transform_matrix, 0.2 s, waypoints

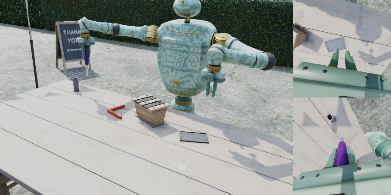R 372 -594 291, 0 1 -100, -93 37 1, 28. L 418 311 239, 0 0 -100, 1 100 0, 20. Base. Camera 1628 649 692, -80 -47 -38, -52 85 4
right matrix: -0.366 -0.931 -0.003 0.372 -0.931 0.366 0.009 -0.594 -0.007 0.006 -1.000 0.291; gripper: 0.028
left matrix: -1.000 0.009 -0.004 0.418 0.009 1.000 0.003 0.311 0.004 0.003 -1.000 0.239; gripper: 0.020
base: 0.000 0.000 0.000

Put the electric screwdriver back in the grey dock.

right matrix: -0.380 -0.925 -0.004 0.369 -0.925 0.380 0.001 -0.680 0.000 0.004 -1.000 0.287; gripper: 0.000
left matrix: -1.000 0.008 0.009 0.418 0.008 1.000 0.006 0.310 -0.009 0.006 -1.000 0.238
